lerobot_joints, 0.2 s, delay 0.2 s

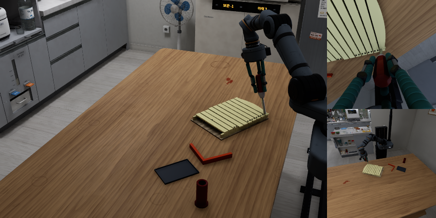R joints 25 27 50 64 -40 102 101, 405 -388 148, -30 16 -94, -6 -99 -15, 32. Torso joints 710. Base. Camera 192 1249 945, 34 -80 -49, -92 -39 -2
{"j1.pos": 24.7, "j2.pos": 27.2, "j3.pos": 49.5, "j4.pos": 64.0, "j5.pos": -39.6, "j6.pos": 102.1, "j7.pos": 100.5, "grip.pos": 25, "t1.pos": 709.8, "forward.pos": 0.0, "left.pos": 0.0, "turn_left.pos": 0.0}

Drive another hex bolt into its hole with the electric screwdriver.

{"j1.pos": 26.3, "j2.pos": 25.1, "j3.pos": 49.9, "j4.pos": 61.5, "j5.pos": -41.0, "j6.pos": 106.1, "j7.pos": 99.2, "grip.pos": 15, "t1.pos": 710.0, "forward.pos": 0.0, "left.pos": 0.2, "turn_left.pos": 0.0}
